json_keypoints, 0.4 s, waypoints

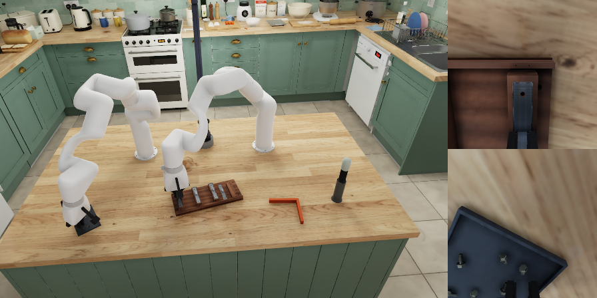R 564 -533 42, -10 -20 -97, 90 -44 0, 9. L 461 -123 66, 0 -1 -100, 23 -97 0, 7. Camera 1444 44 1028, -80 4 -60, 7 100 -3
{"right": {"points": [576.7, -508.9, 158.9, 551.0, -526.6, 42.1, 577.4, -539.7, 41.9]}, "left": {"points": [461.4, -122.4, 185.7, 464.2, -136.1, 65.7, 457.9, -110.0, 65.6]}}

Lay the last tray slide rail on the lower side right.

{"right": {"points": [576.9, -508.7, 159.3, 551.6, -526.3, 42.3, 578.3, -539.6, 42.4]}, "left": {"points": [461.5, -122.4, 185.6, 465.7, -142.5, 65.7, 456.4, -103.6, 65.5]}}
